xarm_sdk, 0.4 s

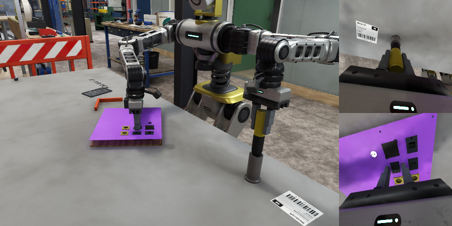R 440 83 44, -1 -1 -100, 51 86 -1, 30. L 275 522 172, 2 1 -100, 0 -100 -1, 30. Base. Camera 837 921 485, -50 -77 -39, -84 55 0
right.set_servo_cartesian([439.6, 82.8, 43.6, -179.3, -0.5, 149.6])
right.set_gripper_position(233)
left.set_servo_cartesian([275.4, 521.9, 171.8, -179.5, -0.9, 0.1])
left.set_gripper_position(234)
base.move(0.0, 0.0, 0.0)

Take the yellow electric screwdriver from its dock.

right.set_servo_cartesian([439.9, 81.4, 51.3, -179.4, -0.5, 149.5])
right.set_gripper_position(230)
left.set_servo_cartesian([274.9, 521.2, 171.8, -180.0, -0.6, 0.0])
left.set_gripper_position(158)
base.move(-0.2, 0.0, 0.0)
